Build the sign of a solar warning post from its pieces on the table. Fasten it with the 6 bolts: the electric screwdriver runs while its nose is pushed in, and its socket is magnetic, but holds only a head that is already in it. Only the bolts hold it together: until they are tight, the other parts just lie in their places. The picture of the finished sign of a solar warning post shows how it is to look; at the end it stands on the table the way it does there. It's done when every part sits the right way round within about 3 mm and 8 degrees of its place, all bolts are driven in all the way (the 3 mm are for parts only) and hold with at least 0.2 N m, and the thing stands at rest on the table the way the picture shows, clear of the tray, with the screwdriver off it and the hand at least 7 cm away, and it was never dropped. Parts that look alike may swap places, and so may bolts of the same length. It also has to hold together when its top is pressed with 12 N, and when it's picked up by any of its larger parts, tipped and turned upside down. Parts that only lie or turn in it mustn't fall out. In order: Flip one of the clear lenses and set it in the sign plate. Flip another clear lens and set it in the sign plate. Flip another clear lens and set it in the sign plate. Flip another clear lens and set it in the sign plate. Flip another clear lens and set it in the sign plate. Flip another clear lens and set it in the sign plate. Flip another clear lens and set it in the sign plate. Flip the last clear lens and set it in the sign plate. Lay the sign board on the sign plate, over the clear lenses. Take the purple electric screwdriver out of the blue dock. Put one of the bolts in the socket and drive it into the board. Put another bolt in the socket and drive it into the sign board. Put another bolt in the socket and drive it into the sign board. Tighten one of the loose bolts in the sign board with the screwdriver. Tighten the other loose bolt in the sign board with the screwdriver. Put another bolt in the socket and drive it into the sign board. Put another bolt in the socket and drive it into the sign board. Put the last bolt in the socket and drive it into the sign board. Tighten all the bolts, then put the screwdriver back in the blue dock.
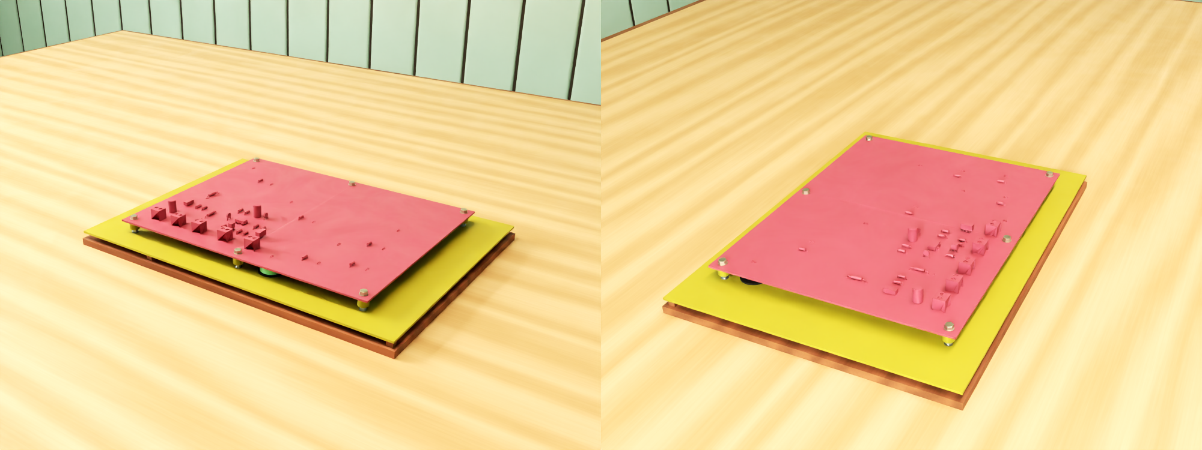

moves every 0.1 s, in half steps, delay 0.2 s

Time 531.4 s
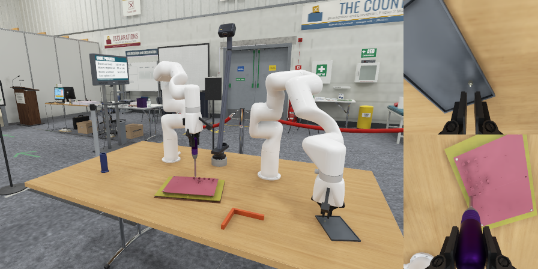C513 R490584554502600500449501414031e450497650 L619630462509599515415500553010e593507536

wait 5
R500500500
R500504500
hold
R498504500
hold
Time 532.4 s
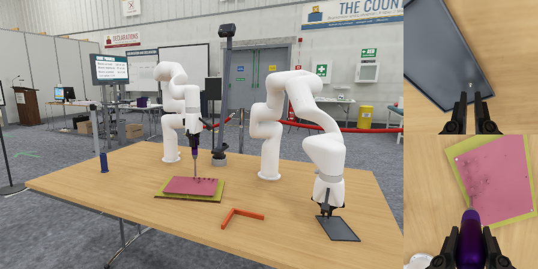C513 R490585554502600500449501414031e450497650 L619630462509599515415500553010e593507536

hold
R500502500
hold
hold
R500500502
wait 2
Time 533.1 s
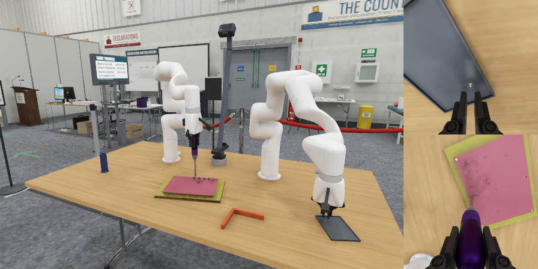C513 R490585554502600500449501414031e450497650 L619630462509599515415500553010e593507536

R500496498
hold
hold
R500498500
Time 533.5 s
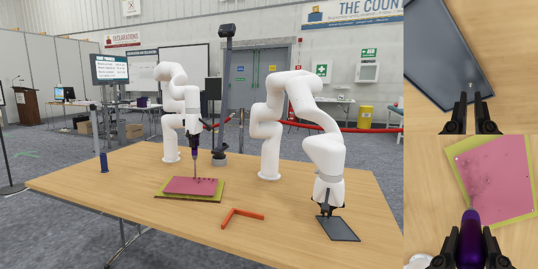C513 R490585554502600500449501414031e450497650 L619630462509599515415500553010e593507536

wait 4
R498498502
R498500502
R498500500
hold
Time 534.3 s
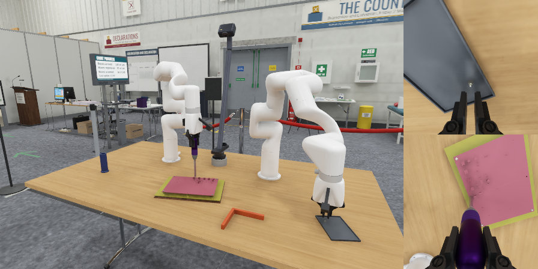C513 R490585554502600500449501414031e450497651 L619630462509599515415500553010e593507536

R500500498
hold
R500500498
R500498498
